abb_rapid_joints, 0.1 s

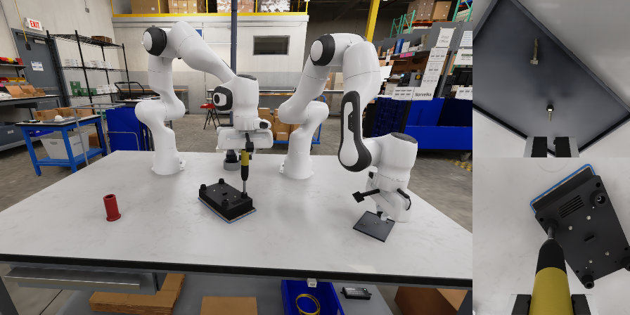R joints 47 10 6 124 -1 46 43, 403 81 215, 0 0 -100, 17 -98 0, 30. L joints -14 23 -10 140 13 18 54, 490 567 43, 0 -1 -100, -100 1 0, 6. Camera 1169 94 487, -94 -6 -34, -6 100 1
T_ROB_R: MoveAbsJ [46.5,10.4,5.6,123.8,-1.1,45.9,42.9], vmax, fine, tool0;
T_ROB_R: g_MoveTo 30.0;
T_ROB_L: MoveAbsJ [-13.7,23.3,-9.8,139.9,13.4,17.6,54.1], vmax, fine, tool0;
T_ROB_L: g_MoveTo 6.1;

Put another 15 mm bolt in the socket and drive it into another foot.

T_ROB_R: MoveAbsJ [46.5,10.8,5.6,124.3,-1.2,45.0,43.0], vmax, fine, tool0;
T_ROB_R: g_MoveTo 0.7;
T_ROB_L: MoveAbsJ [-13.5,23.4,-9.9,140.1,13.4,17.3,54.3], vmax, fine, tool0;
T_ROB_L: g_MoveTo 8.6;
